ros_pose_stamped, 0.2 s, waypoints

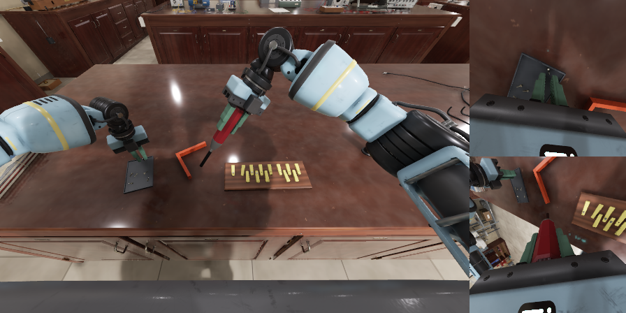R 552 20 221, -22 54 -81, 31 -75 -59, 33. L 602 361 31, 0 0 -100, 52 -85 0, 12. Base. Head 0 50. Camera 204 0 509, 64 0 -77, 0 -100 0
right_pose: {position: {x: 0.5519, y: 0.0203, z: 0.2211}, orientation: {x: -0.934, y: -0.183, z: 0.059, w: 0.302}}
right_gripper: {position: 0.0333}
left_pose: {position: {x: 0.6018, y: 0.3613, z: 0.0314}, orientation: {x: -0.963, y: -0.271, z: 0.000, w: 0.002}}
left_gripper: {position: 0.0120}
base: {forward: 0.0000, left: 0.0000, turn_left: 0.000}
head: {pan: -0.002, tilt: 0.873}

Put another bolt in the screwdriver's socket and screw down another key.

right_pose: {position: {x: 0.5517, y: 0.0202, z: 0.2223}, orientation: {x: -0.933, y: -0.183, z: 0.059, w: 0.303}}
right_gripper: {position: 0.0000}
left_pose: {position: {x: 0.6019, y: 0.3614, z: 0.0307}, orientation: {x: -0.963, y: -0.271, z: -0.001, w: 0.002}}
